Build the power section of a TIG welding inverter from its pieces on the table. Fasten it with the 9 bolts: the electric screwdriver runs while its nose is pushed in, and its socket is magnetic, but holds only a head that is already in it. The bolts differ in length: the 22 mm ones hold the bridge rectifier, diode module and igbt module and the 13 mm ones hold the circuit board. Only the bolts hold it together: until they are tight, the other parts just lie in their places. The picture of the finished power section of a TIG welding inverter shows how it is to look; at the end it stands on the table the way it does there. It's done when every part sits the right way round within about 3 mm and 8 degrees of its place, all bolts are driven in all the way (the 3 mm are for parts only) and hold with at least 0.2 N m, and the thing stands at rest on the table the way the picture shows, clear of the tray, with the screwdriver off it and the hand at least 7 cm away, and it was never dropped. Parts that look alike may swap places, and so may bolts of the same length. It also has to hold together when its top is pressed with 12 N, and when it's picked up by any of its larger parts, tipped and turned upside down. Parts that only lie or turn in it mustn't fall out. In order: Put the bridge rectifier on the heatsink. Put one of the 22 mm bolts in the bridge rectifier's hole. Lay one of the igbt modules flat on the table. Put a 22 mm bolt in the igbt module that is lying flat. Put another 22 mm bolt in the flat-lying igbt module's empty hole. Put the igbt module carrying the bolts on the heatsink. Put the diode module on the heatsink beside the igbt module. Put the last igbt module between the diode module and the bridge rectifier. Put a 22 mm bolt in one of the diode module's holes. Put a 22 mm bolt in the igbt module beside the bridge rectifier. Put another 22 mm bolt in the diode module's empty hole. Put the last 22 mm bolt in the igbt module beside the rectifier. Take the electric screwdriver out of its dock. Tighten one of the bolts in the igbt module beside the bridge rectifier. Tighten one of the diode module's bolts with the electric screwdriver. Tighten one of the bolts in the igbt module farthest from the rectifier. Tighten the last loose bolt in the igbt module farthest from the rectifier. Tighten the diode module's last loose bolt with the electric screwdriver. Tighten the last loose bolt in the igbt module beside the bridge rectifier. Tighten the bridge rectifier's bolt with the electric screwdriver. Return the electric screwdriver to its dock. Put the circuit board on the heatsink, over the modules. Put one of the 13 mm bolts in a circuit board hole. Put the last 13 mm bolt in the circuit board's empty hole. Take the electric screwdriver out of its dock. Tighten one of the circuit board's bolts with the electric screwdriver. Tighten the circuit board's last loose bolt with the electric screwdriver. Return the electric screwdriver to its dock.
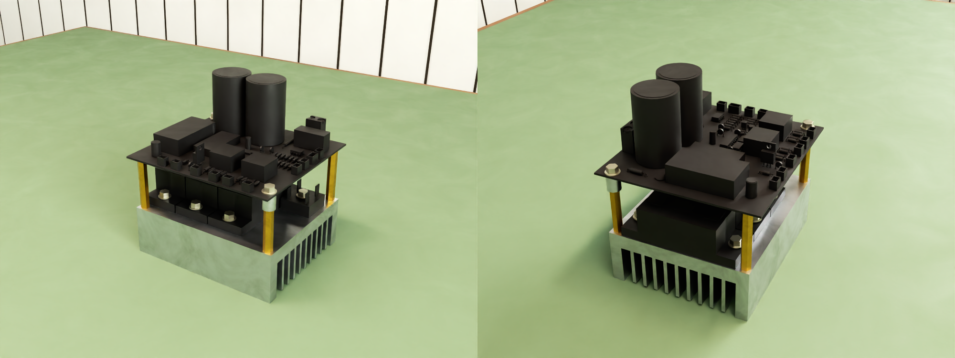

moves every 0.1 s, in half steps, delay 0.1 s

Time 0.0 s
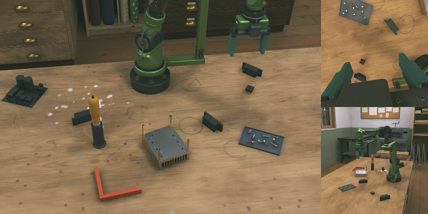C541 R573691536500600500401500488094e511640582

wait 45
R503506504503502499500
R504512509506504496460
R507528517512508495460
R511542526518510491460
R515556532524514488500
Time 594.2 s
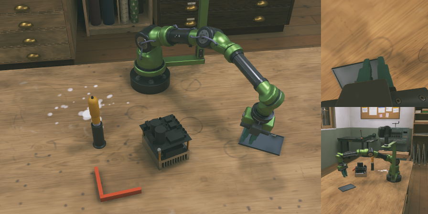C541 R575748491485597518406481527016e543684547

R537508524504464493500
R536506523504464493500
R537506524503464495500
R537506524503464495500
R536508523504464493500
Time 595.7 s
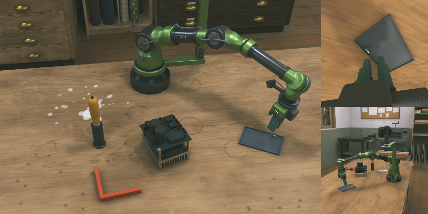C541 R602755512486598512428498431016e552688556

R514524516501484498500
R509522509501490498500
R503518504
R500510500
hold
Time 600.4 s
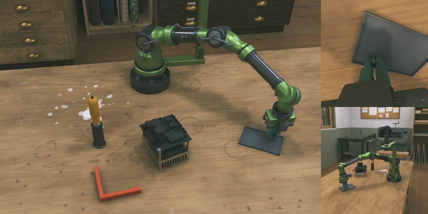C541 R603766513497598518401499486011e553688557

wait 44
R499500502
R499494502
R502486501
R501480498498506499500
R500478496498514499500
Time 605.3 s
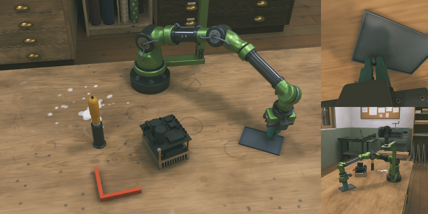C541 R603765513497598518401499487011e553687557

R500482496498522499500
R502488496498528499500
R503494495496532498500
R501498494496536498500
R500498496498538499500
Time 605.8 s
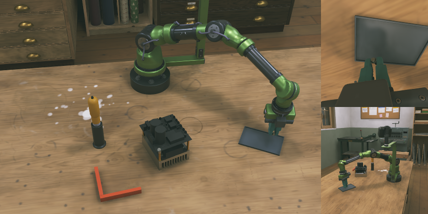C541 R603761512502599515401500511011e552683558

R501498494499536497500
R501498494499536497500
R503500495499536497500e494484504
R503500495499536497500
R501498494499536497500
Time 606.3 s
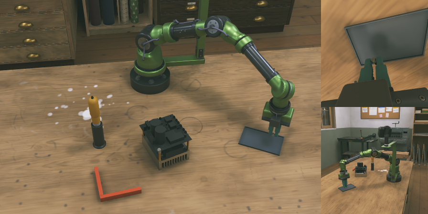C541 R603761510509599513411502545011e551680560

R501498494500536496500e491484500
R500498496502536496500
R500500496502532496500
R502504496502526496500
R500512496501520498500
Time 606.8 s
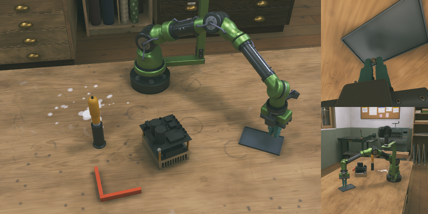C541 R604761509516598509430505571011e550677561

R499518497500512500500
R500520500
R500520500
R500516500
R500510500
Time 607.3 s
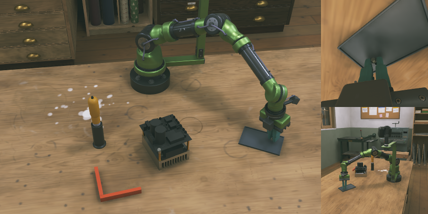C541 R604766508517598508435505576011e550678561

hold
hold
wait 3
R500500500501502498515
R500500500501502498506
R500500500500500500500
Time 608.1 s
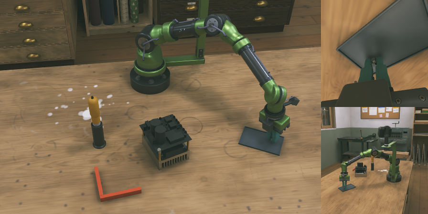C541 R604766508517598509436505577011e551679560

hold
R500498500
R498492499
R498484499
R500478500
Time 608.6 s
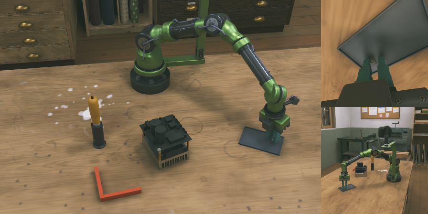C541 R604765508517598508436505576017e550678561

R502476501
R500480500
R500488500
hold
hold
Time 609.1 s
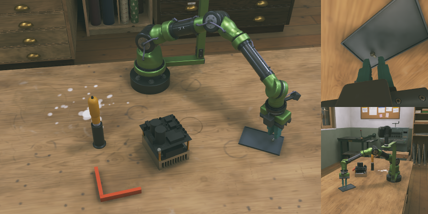C541 R604761508517598509436505576017e549676561

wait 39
R500498500504498497500
R502498501507498495505
R502496501512496490500
R502496501518494487500
R501494498523492482500
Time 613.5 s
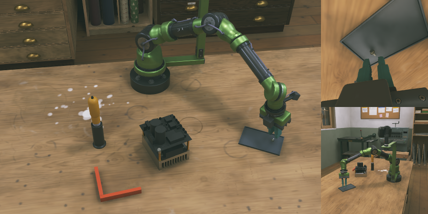C541 R604760509522596516434503575017e548676559

R500494500525492481500
R501490498525492481497
R501490498526492480500
R501490498524492479500
R503490499524492479500
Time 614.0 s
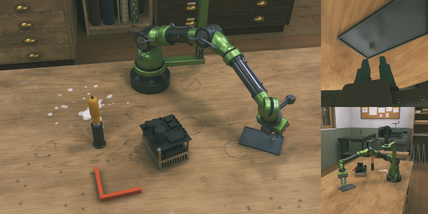C541 R604758508536584540429498570022e542682547

R502490501525492477500
R500490500525492477500
R501490498523494478500
R501492498523494478500
R500496500522494480500
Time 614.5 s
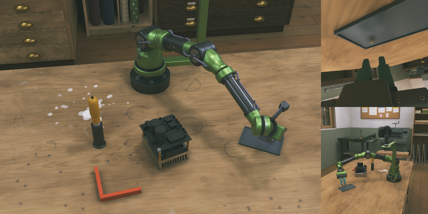C541 R605755508548564559423498564019e537692537

R498504499518496482500
R498510499513498489500
R500516500508498493500
R503516499
R501512498501500498500
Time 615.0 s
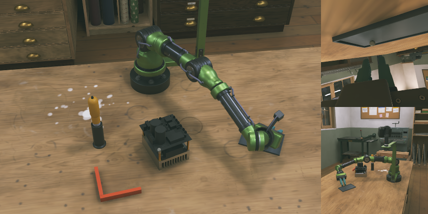C541 R605757508553550568421500562019e534705532

R500506500
hold
hold
hold
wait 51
R500498500499498502500
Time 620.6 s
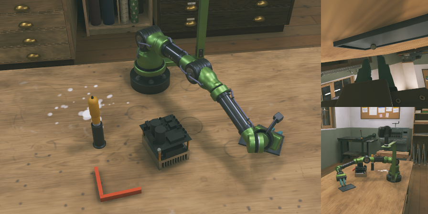C541 R605758508554549568421500562019e534706531

R500496500496498503500
R502492501493496505500
R503488499489494508500
R501490498488492510500
R499494497488492510500
